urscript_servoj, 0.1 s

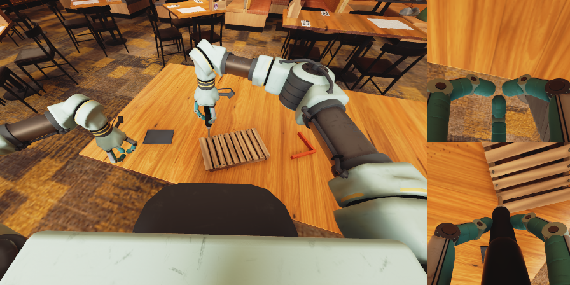R joints 90 3 -89 71 -126 110 62, 547 39 174, 1 0 -100, -87 50 -1, 22, tips 0 -17 146, 21 13 146, -14 8 146. L joints 72 71 -83 115 -131 101 -48, 404 381 90, 0 0 -100, 47 -88 0, 11, tips 0 14 132, 12 -7 132, -12 -7 132. Torso joints 342. Base. Camera 98 4 607, 59 1 -81, 2 -100 0
servoj([1.5747, 0.0598, -1.5551, 1.2369, -2.2057, 1.9267, 1.0762]) # right
rq_move(216) # right
set_thumb([0.000, -0.017, 0.146]) # right
set_index([0.021, 0.013, 0.146]) # right
set_middle([-0.014, 0.008, 0.146]) # right
servoj([1.2645, 1.2364, -1.4518, 2.0133, -2.2800, 1.7545, -0.8428]) # left
rq_move(235) # left
set_thumb([0.000, 0.014, 0.132]) # left
set_index([0.012, -0.007, 0.132]) # left
set_middle([-0.012, -0.007, 0.132]) # left
set_torso([0.342])
set_base([0.000, 0.000, 0.0000])

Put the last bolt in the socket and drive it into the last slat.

servoj([1.5688, 0.0586, -1.5571, 1.2346, -2.2061, 1.9244, 1.0757]) # right
rq_move(243) # right
set_thumb([0.002, 0.000, 0.137]) # right
set_index([-0.007, -0.004, 0.128]) # right
set_middle([0.009, 0.000, 0.133]) # right
servoj([1.2637, 1.2362, -1.4525, 2.0123, -2.2796, 1.7535, -0.8434]) # left
set_thumb([0.000, 0.013, 0.132]) # left
set_index([0.011, -0.007, 0.132]) # left
set_middle([-0.011, -0.006, 0.133]) # left
set_base([0.000, 0.000, 0.0003])
